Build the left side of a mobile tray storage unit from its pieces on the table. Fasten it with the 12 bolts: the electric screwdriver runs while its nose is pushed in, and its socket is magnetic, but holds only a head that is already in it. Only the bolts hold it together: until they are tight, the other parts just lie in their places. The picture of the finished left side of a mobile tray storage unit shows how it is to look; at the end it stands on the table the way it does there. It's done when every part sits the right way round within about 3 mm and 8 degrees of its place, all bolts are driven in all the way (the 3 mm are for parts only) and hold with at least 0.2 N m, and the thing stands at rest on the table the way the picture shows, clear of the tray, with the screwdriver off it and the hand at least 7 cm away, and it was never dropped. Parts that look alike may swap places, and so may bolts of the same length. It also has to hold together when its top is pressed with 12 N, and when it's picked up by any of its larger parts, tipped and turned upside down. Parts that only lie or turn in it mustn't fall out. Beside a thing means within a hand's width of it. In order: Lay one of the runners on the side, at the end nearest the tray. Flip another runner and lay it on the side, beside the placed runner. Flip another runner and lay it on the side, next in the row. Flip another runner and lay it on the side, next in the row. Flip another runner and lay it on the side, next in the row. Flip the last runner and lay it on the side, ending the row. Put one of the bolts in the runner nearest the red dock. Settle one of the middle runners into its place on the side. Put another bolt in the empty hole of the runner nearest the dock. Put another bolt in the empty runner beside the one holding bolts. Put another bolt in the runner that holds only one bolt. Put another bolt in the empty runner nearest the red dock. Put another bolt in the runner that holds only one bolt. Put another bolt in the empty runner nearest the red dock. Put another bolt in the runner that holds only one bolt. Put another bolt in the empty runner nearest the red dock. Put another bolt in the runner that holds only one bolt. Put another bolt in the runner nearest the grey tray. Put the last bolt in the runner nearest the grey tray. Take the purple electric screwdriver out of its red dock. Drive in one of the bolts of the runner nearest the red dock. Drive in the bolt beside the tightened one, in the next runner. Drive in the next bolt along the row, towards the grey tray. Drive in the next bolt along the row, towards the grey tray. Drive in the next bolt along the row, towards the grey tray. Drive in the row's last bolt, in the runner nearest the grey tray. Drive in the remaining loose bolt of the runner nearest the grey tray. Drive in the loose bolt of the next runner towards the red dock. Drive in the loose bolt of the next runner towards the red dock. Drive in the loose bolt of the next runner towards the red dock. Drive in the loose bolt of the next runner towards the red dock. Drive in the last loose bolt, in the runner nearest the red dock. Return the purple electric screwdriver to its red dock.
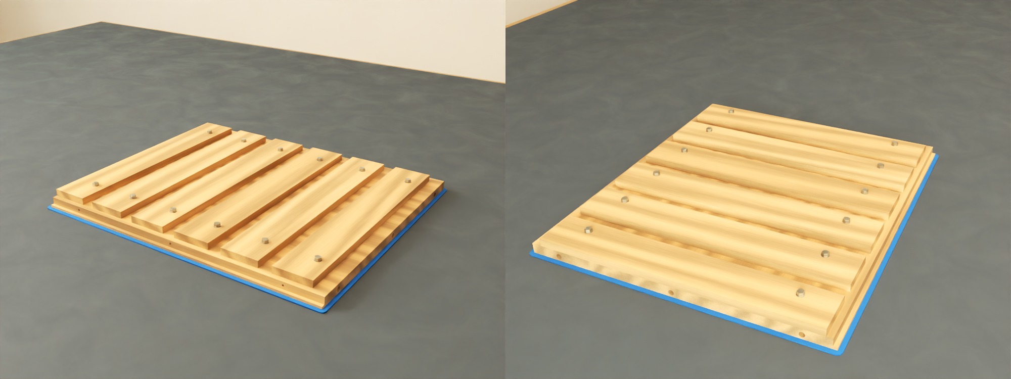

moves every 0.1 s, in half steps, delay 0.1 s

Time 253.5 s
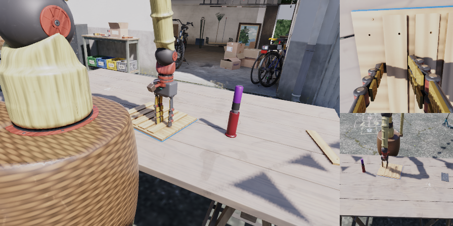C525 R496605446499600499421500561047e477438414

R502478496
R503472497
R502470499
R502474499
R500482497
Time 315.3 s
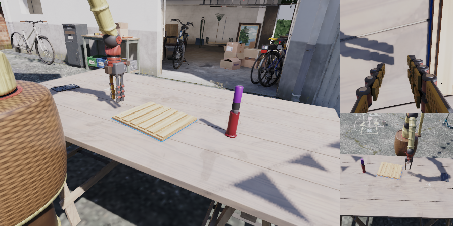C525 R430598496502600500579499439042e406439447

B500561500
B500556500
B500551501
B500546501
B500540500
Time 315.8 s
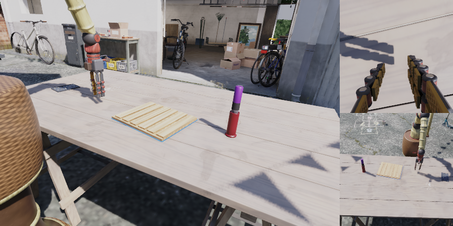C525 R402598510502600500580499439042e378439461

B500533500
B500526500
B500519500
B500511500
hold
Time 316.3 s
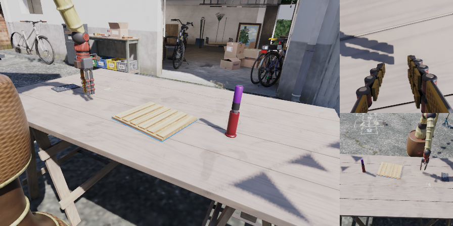C525 R388598517502600500580499439042e363439468

hold
hold
hold
hold
hold
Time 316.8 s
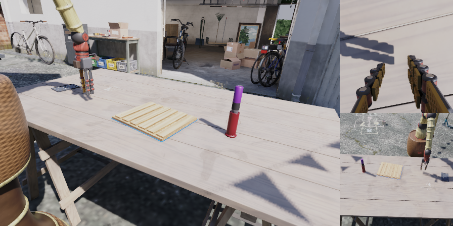C525 R387598517501600500580499439042e362439469

hold
hold
hold
hold
hold
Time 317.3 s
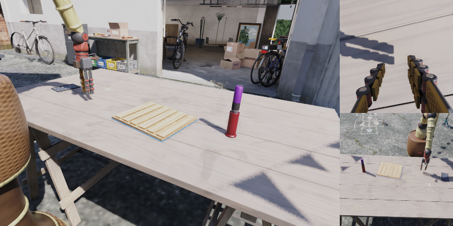C525 R387598518502600500580499439042e362439469

hold
R494496502500506500540
R481494515500516500540
R464490532500532500540
R447484549500548500540
R436482560500560500540
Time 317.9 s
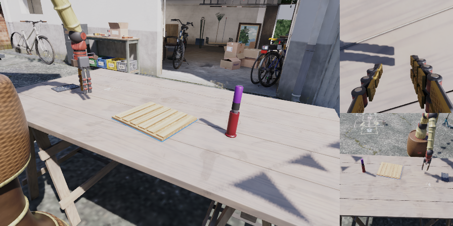C525 R383597521502600500571499430051e359439470

R428482564500564500540
R427484565503566500540
R427484565503566500532
R427484565501566502500
R428484570501566502500
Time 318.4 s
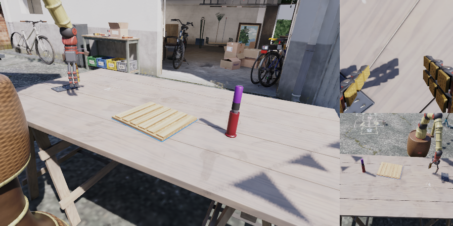C525 R362593540502600499515499401100e347440477

R429486571503566500500
R427488572503566500500
R429488568501564502500
R436484560501558502500
R448484547501548502500
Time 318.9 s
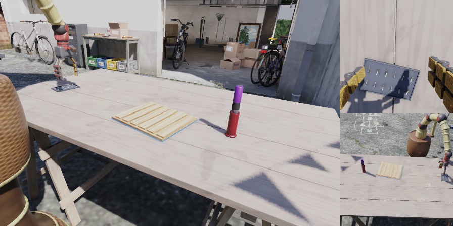C525 R343590559501600498456499410110e336446485

R463484533503534500500
R477490516503520500500
R489494506501508502500
hold
hold
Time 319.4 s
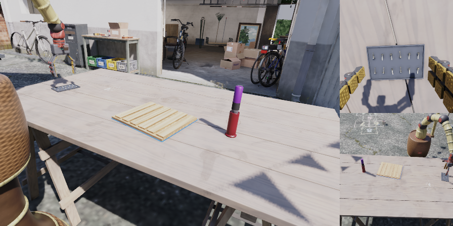C525 R335588566501600498437499422110e331448488

hold
hold
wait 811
R495502497500500500460
R485514494501498502460
R472532494501494502460
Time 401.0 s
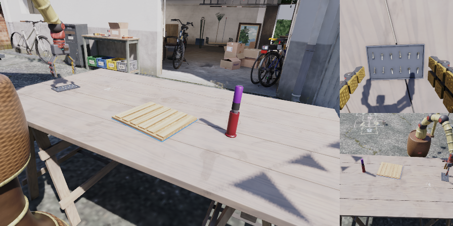C525 R334589566501600498438499422110e331449488

R461546490503490503500
R458552490503490503500
R467548491504492502460
R479538494504494502460
R488530495503496503460
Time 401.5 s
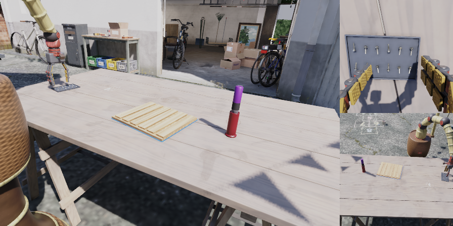C525 R325602564499600500444500417084e327455491

R493516498501498502460
R499506498500500500460
R500498497500500500460
R500496497501500502460
R500496497501500502468
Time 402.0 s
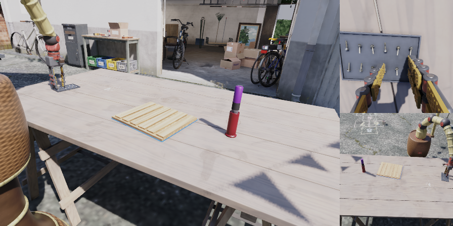C525 R324606564498600501445499417038e326458493

hold
hold
hold
hold
hold
